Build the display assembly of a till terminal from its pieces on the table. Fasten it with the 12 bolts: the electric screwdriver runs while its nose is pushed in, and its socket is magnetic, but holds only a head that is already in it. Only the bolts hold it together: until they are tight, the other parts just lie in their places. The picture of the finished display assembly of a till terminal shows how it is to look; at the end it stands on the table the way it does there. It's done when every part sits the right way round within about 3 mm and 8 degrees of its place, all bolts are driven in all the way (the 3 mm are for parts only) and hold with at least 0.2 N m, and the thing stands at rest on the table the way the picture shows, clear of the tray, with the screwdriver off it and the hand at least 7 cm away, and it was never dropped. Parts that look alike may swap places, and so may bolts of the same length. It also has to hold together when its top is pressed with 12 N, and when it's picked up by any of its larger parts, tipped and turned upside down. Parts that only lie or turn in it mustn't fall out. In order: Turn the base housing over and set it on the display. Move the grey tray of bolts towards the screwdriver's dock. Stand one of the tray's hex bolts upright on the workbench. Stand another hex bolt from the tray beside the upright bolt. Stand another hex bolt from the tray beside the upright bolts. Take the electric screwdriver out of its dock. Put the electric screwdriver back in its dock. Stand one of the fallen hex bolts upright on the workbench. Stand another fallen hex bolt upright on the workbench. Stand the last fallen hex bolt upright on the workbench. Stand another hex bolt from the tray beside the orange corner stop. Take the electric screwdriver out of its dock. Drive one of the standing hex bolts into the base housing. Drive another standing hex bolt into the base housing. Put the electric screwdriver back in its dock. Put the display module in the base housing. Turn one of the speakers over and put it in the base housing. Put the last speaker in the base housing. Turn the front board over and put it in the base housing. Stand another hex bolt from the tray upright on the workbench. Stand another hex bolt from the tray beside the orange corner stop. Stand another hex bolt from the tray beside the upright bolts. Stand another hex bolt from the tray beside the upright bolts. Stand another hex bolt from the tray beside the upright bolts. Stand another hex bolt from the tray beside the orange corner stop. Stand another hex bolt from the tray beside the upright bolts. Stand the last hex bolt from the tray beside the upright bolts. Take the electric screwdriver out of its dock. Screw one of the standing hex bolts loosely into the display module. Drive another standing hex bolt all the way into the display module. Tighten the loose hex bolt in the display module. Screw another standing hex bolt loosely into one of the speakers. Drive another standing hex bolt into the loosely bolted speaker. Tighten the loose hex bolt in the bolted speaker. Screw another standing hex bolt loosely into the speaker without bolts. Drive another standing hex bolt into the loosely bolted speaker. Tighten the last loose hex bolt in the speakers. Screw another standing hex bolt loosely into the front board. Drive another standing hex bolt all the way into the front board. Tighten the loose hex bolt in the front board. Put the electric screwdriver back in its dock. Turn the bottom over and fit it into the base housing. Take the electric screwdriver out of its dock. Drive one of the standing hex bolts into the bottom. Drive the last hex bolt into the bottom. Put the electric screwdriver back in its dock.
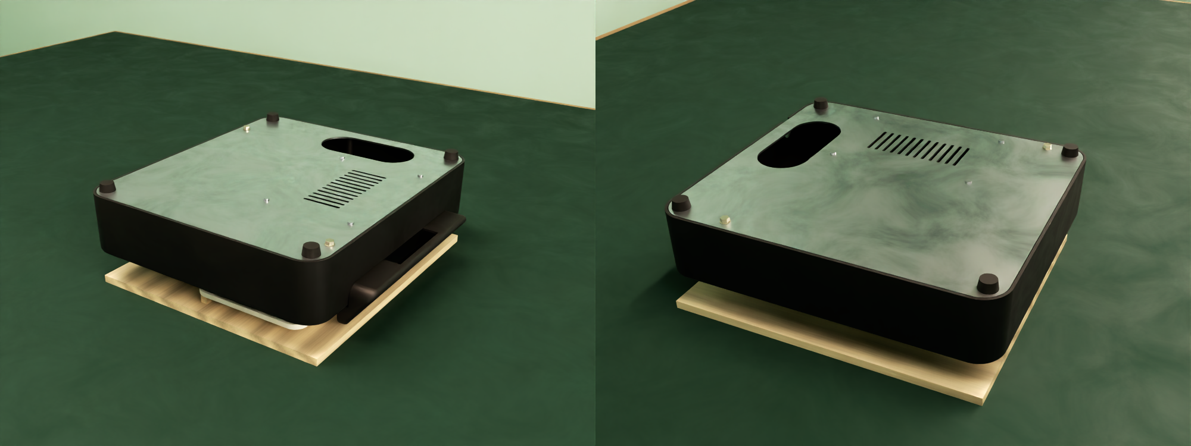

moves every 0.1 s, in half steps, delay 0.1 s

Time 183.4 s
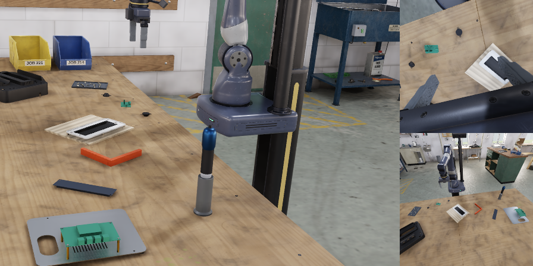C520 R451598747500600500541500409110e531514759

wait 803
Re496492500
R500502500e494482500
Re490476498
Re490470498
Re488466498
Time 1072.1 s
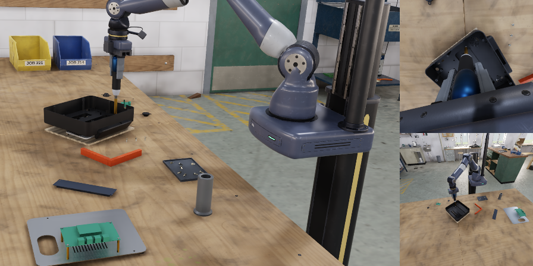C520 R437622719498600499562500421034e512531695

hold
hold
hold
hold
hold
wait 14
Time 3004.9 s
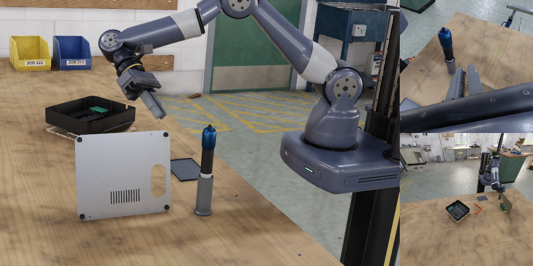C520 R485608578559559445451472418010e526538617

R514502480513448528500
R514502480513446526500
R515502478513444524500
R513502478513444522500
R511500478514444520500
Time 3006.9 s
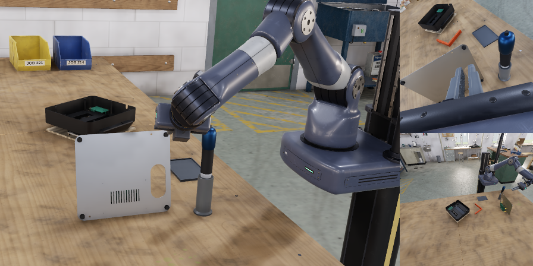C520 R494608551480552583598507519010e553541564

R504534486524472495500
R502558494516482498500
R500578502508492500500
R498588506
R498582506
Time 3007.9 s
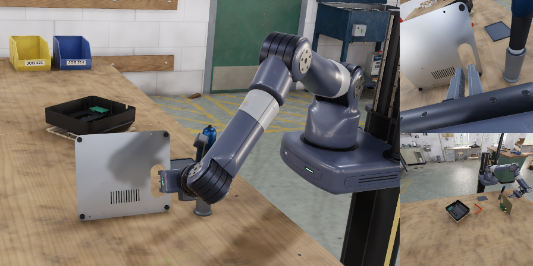C520 R493636550465538586593499538010e552560553

hold
hold
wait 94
R498502512
R491508524
R485514542
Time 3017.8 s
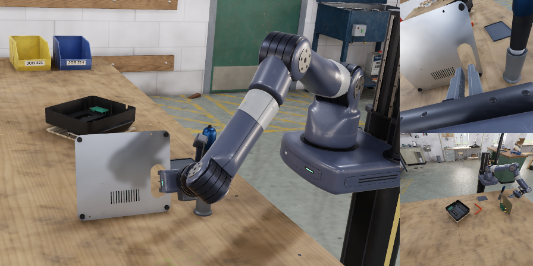C520 R493637552465538586593500538010e551560554

R481522558
R478526563
R478528565
R481522558
R483516546
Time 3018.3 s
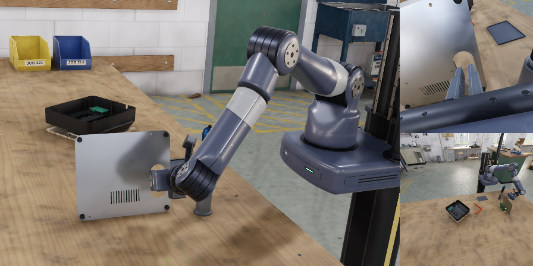C520 R487644567465538586593500538010e545559559

R487512534
R491508524
R494504518
R496502512
R498502508
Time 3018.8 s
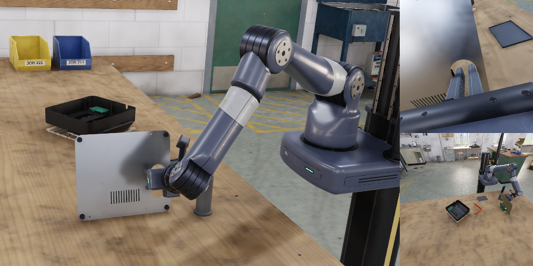C520 R484646574465538586593500538010e542559562

R500500504
hold
hold
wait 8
R502498502500500500526
hold
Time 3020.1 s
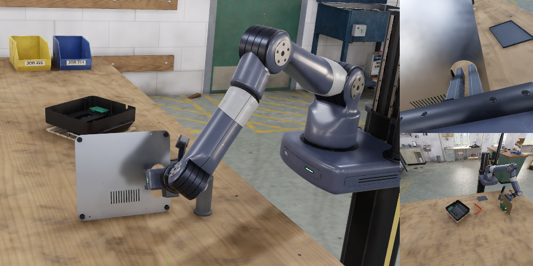C520 R484647575465538586593500538010e541559563

hold
hold
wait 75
R502496502
R502490502
R502478502
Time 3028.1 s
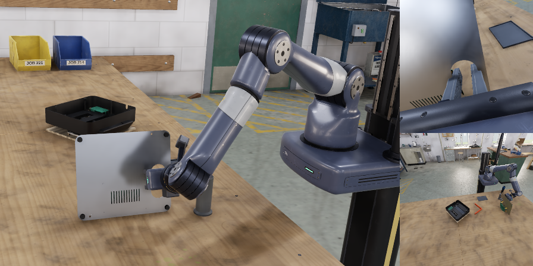C520 R484647575465538586593499538019e541559563

R502462502
R500446500
R494434498
R480434492
R466442485
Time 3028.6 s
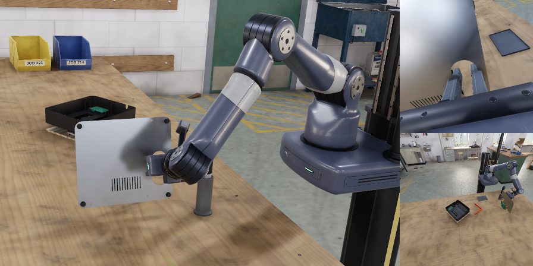C520 R483636574466538586593498538019e543551565

R450456479
R433470476
R429482474
R437488476
R450492481
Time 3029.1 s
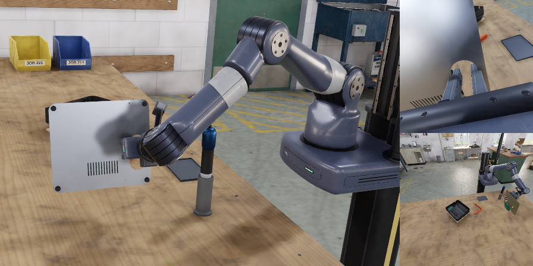C520 R469626568466538586593498537019e539556566

R466494487
R482496494
hold
hold
hold
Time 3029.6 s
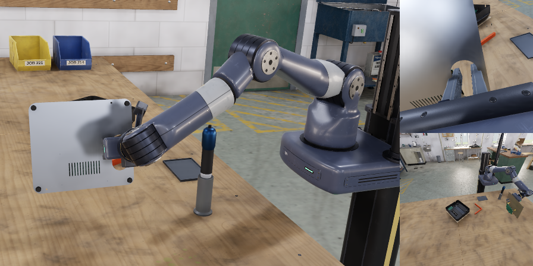C520 R460625565466538586593498537019e536565565

hold
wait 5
B500498500
B500497500
B500496500
B500495500
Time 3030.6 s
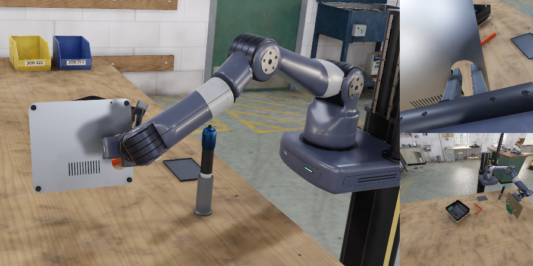C520 R460625566466538586593498538019e536564566

B500494500
B500493500
B500491500
B500491500
B500491499
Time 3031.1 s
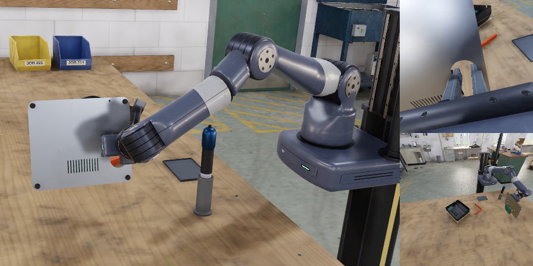C520 R459625569466538586593498538019e535564569

B500490499
B500489500
B500490500
B500490500
B500490500
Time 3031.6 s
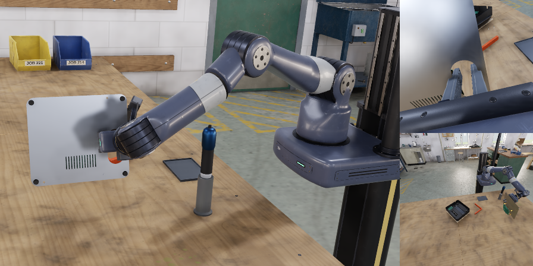C520 R456625574466538586593498538019e532564574

B500490500
B500491500
B500492500
B500492500
B500493500
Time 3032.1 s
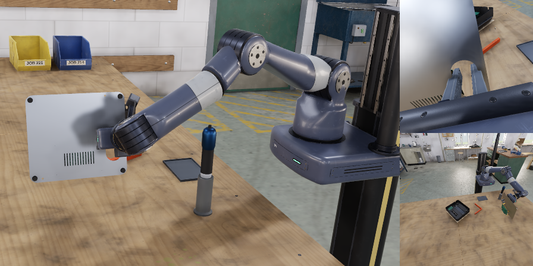C520 R454625579466538586593498538019e530564579

B500494500
B500495500
B500496500
hold
B500499500
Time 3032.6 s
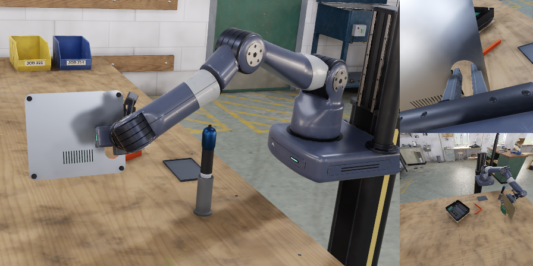C520 R453625582466538586593498538019e529564582

hold
B500498500
B500497499
B500496499
B500495500
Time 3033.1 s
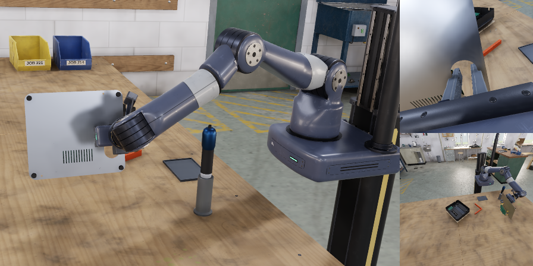C520 R453625583466538586593498537019e529564583

B500494500
B500493500
B500492500
B500491500
B500491500
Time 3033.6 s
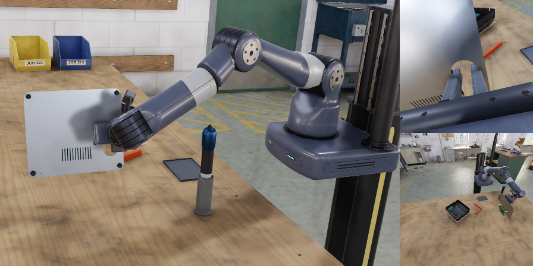C520 R451625587466538586593498537019e527564586

B500490500
B500489500
B500489500
B500490500
B500490500
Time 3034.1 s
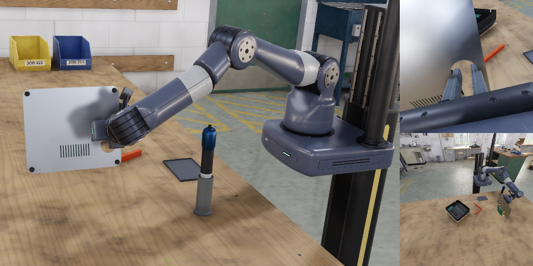C520 R449625592466538586593498537019e525564591

B500490499
B500491499
B500492500
B500492500
B500493500
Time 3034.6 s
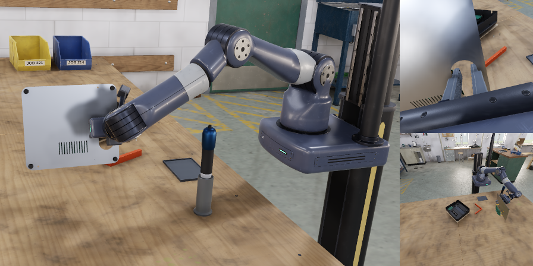C520 R447625596466538586593498537019e523564596

B500494500
B500495500
B500496500
hold
B500499500
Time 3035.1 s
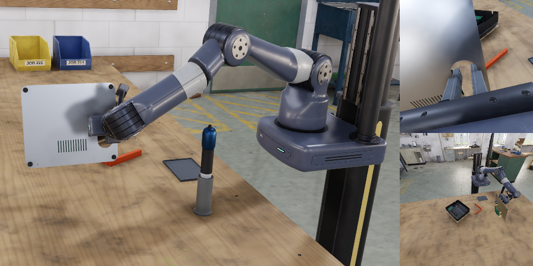C520 R446625599466538586593498537019e522564599

hold
B500498500
B500497500
B500496500
B499495500
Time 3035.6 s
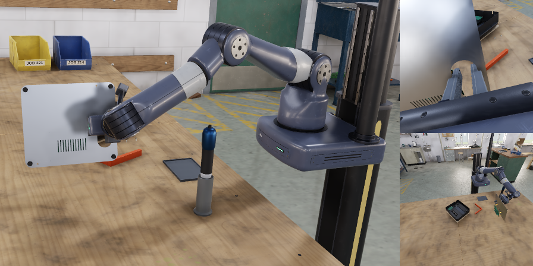C520 R445625600466538586593498537019e521564600

B499494500
B500493500
B501492500
B500491500
B500490500
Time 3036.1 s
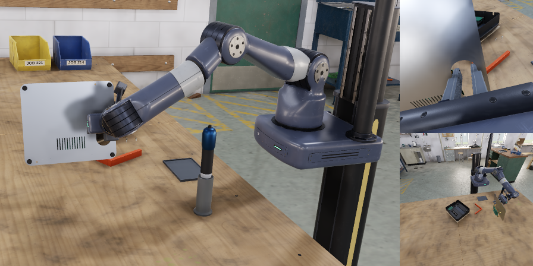C520 R444625603466538586593498537019e520564603

R502494502 B500490499
B500490499
B500490500
B500489500
B500489500
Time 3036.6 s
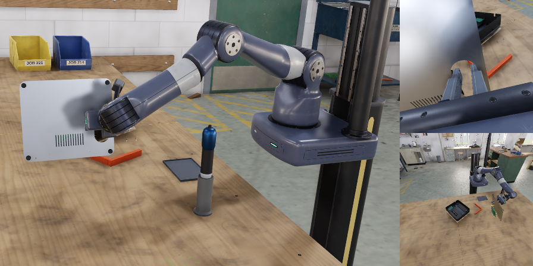C520 R442625609466538586593498537019e518564608

B500490500
B500491500
B500492500
B500493500
B500493500
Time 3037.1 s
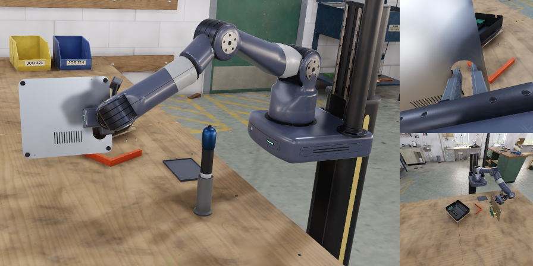C520 R440625614466538586593498537019e516564613

B500494500
B500495500
B500497500
B500498500
hold
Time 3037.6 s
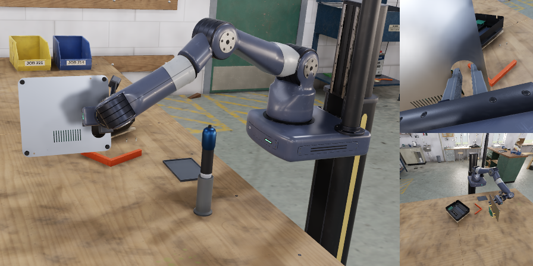C520 R439625616466538586593498537019e515564616

B500499500
B500498500
B500497500
B500496500
B500495500
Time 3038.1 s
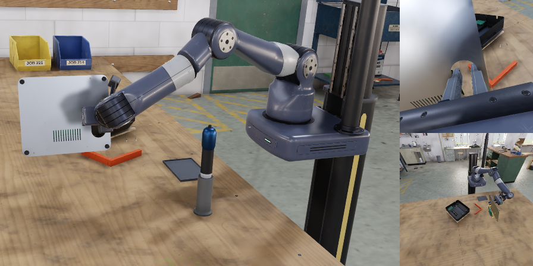C520 R438625617466538586593498537019e514564617

B500493499
B500492499
B500492500
B500491500
B500490500
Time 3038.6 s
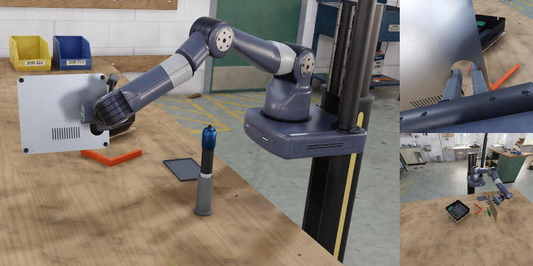C520 R437625621467538586593498537019e513564620

B500490500
B500490500
B500490500
B500490500
B500490500
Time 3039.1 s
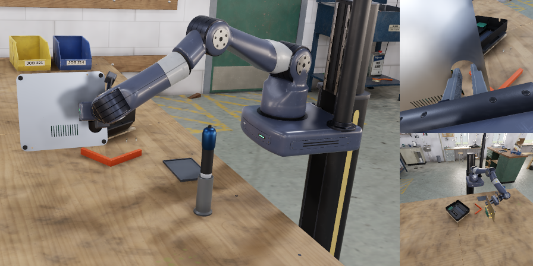C520 R435625626467538586593498537019e511564625

B500490500
B500491500
B500492499
B500493499
B500493500
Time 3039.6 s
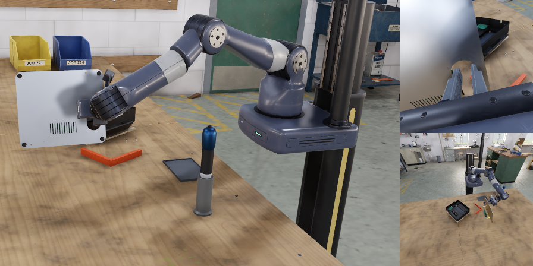C520 R432625631467538586593498537019e509564630

B500494500
B500496500
B500497500
hold
hold
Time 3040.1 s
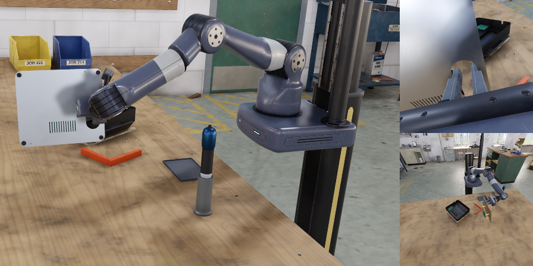C520 R432625633467538586593498537019e507564633

B500499500
B500497500
B500496500
B500495500
B500493500
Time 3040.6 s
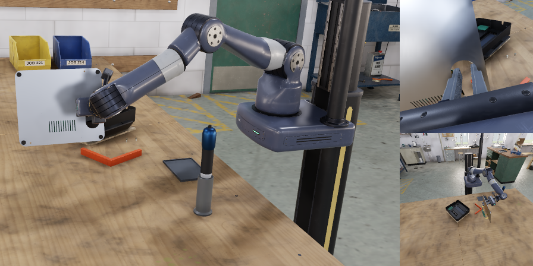C520 R431625635467538586593498537019e507564634

B500492500
B500492500
B500491500
B500490500
B500489500
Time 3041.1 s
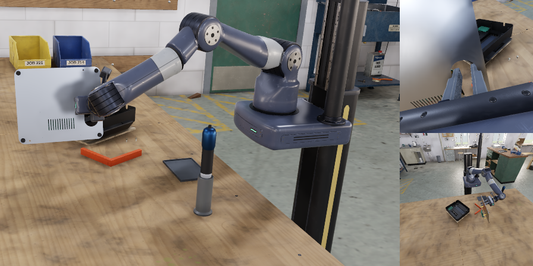C520 R429625639467538586593498537019e505564638

B500490499
B500490499
B500491500
B500491500
B500492500
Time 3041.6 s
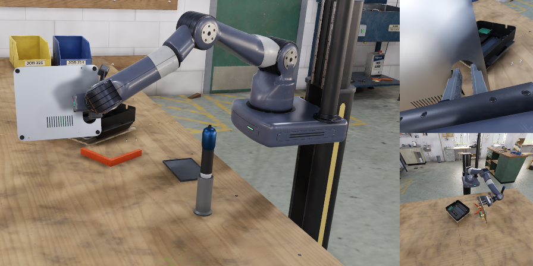C520 R427625644467538586593498537019e503564643

B500493500
B500494500
B500495500
B500497500
hold
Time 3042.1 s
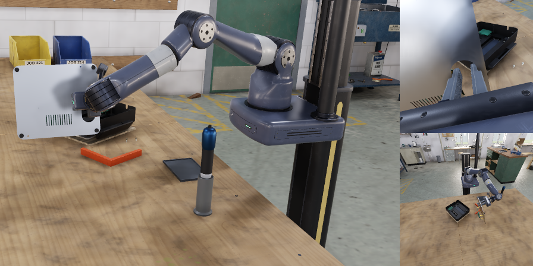C520 R426625647467538586593498537019e502564647

hold
hold
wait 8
R502498502500500500500
hold
hold
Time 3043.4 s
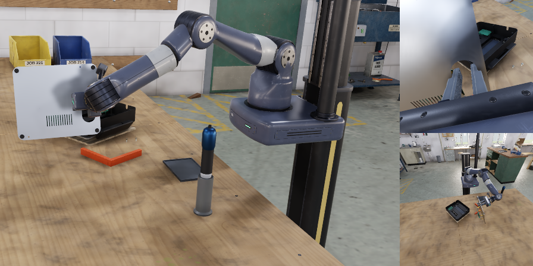C520 R426626647467538586593496537019e502565647

hold
hold
R500496502
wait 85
R500488502
R500476502
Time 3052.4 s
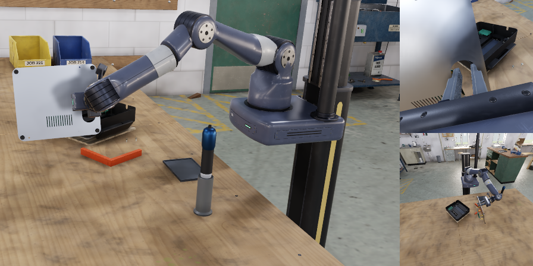C520 R426626647467538586593496537019e501565647

R500462508498500500500
R500452514496502496500
R499454526492502488500
R499464540489504476500
R497480554485504468500
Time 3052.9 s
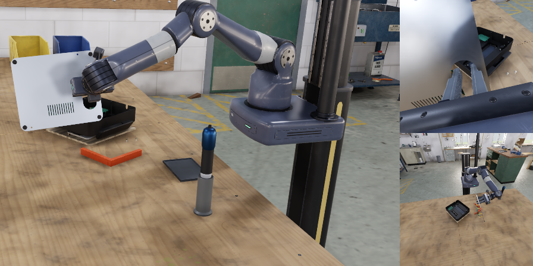C520 R426616652473545585593488536019e502557650

R492492564481504464500
R492500568477502463500
R492502566475500465500
R494502564473500467500
R496502562469498467500
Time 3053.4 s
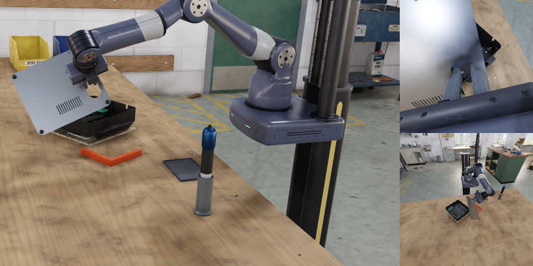C520 R424616669496567574583461540019e497549663

R494500564465496471500
R492500570463496475500
R492500572463494477500
R492502570460492481500
R492500568456490485500
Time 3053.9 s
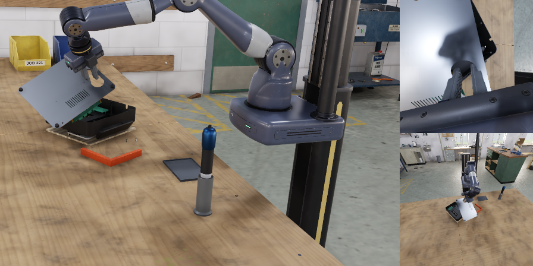C520 R422618687516587548567455559019e492545681

R490496568454490489500
R486498568456490493500
R482502564458488497500
R487512554466490501500
R491524540474494503500
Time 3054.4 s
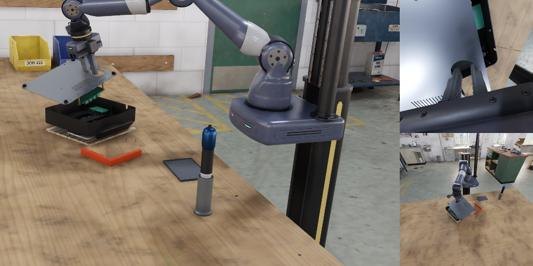C520 R419619705522597512555478581019e489543700

R498530520484496502500
R500528508492498502500
R502516500
hold
hold
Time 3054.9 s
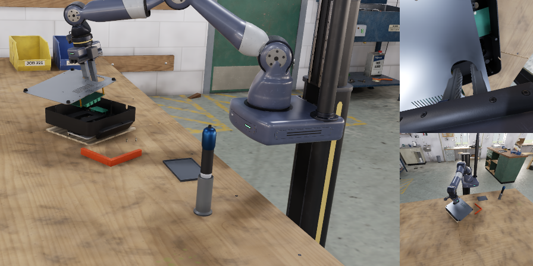C520 R418627710522598504553485584019e487546706

R500494500
hold
hold
hold
hold
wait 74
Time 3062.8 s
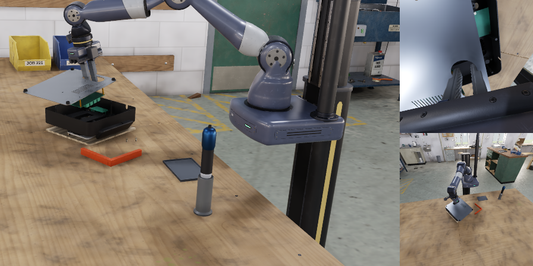C520 R418626710522598504553485584019e487546706

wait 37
R504496500
R512496506
R520498514496502502500
R529502527
R539506535
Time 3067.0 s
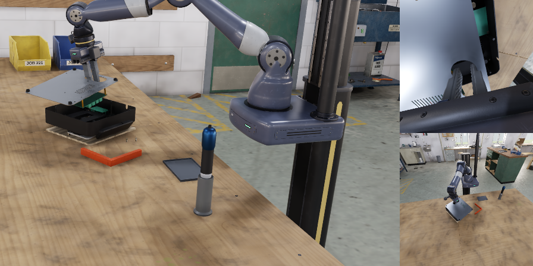C520 R420627711522598504553485583019e488544707

R547506539496500504500
R549508537496502504500
R539512531498502500500
R528518521502500498500
R514520510504500496500
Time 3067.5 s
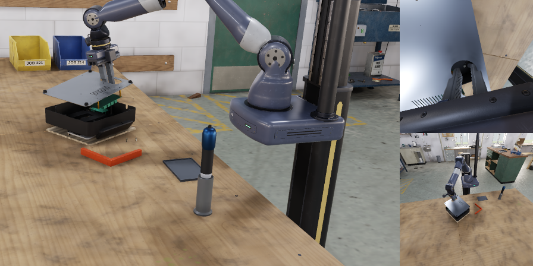C520 R431631721521598503554486583019e494535712

R506518502504500496500
R500514498502500498500
R500506496500500500500
hold
hold
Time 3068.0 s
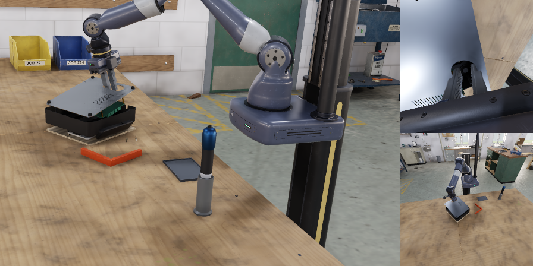C520 R433636722525596508554479582019e492538711

R500496498
hold
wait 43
R502496500
R502500500
R502504500
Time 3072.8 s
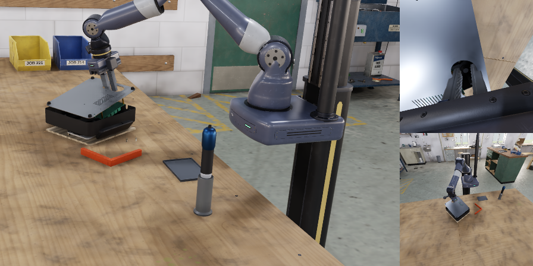C520 R433637722525596508553479582019e492538711

R504506500
R504504500
R502504500
R502504498
R502504498
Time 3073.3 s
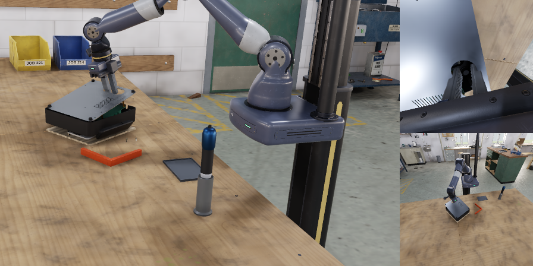C520 R433639722525596508554479582019e491539711

R500504498
R500506498496500502500
R500506498496500502500
R500506498496500502500
R500506498496500502500
